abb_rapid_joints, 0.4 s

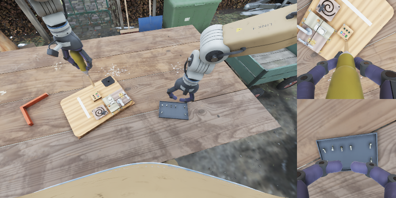R joints 105 13 -127 94 -48 9 -83, 413 -138 76, 3 11 -99, -28 -95 -12, 12, tips 0 -14 130, 0 14 131. L joints 119 17 -133 69 -67 35 39, 495 279 208, 0 0 -100, 19 98 0, 22, tips 0 19 146, 0 -20 146. Torso joints 484. Base. Head 0 57. Camera 95 2 580, 54 0 -84, 0 -100 0
T_ROB_R: MoveAbsJ [104.5,13.4,-126.7,94.4,-48.4,9.2,-82.6], vmax, fine, tool0;
T_ROB_R: g_MoveTo 11.6;
T_ROB_R: Set_thumb [0.0,-14.3,130.4];
T_ROB_R: Set_index [0.0,13.9,130.5];
T_ROB_L: MoveAbsJ [118.7,17.0,-132.6,69.5,-66.6,35.3,39.1], vmax, fine, tool0;
T_ROB_L: g_MoveTo 21.6;
T_ROB_L: Set_thumb [0.0,18.6,145.6];
T_ROB_L: Set_index [0.0,-19.6,146.3];
Set_torso [483.9];
Set_base [0.0,0.0,0.0];
Set_head [-0.1,57.0];

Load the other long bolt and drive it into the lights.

T_ROB_R: MoveAbsJ [104.5,13.4,-126.7,94.4,-48.5,9.2,-82.6], vmax, fine, tool0;
T_ROB_R: g_MoveTo 11.1;
T_ROB_R: Set_thumb [0.0,-14.5,130.7];
T_ROB_R: Set_index [0.0,13.6,130.8];
T_ROB_L: MoveAbsJ [118.8,17.1,-132.6,69.5,-66.7,35.4,39.1], vmax, fine, tool0;
T_ROB_L: g_MoveTo 6.9;
T_ROB_L: Set_thumb [0.0,-11.4,129.6];
T_ROB_L: Set_index [0.0,24.3,118.7];
Set_base [0.1,1.5,-0.5];
